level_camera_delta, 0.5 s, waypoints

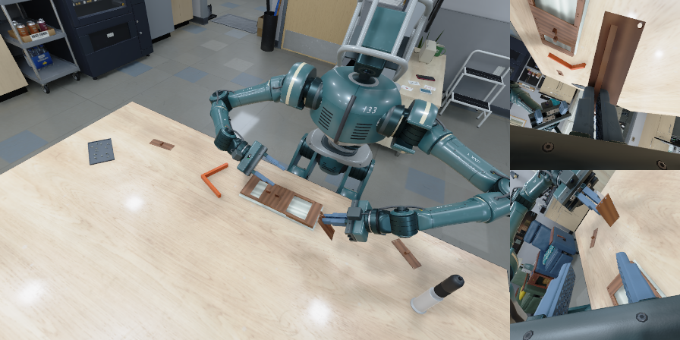R 127 639 607, 84 26 -47, -52 64 -57, 50. L 282 676 471, -71 58 40, -37 18 -91, 4. Base. Camera 1612, 6 71 70, 100 -9 0

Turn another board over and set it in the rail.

R534473466500502466500 L460436535568480519496 B500500500
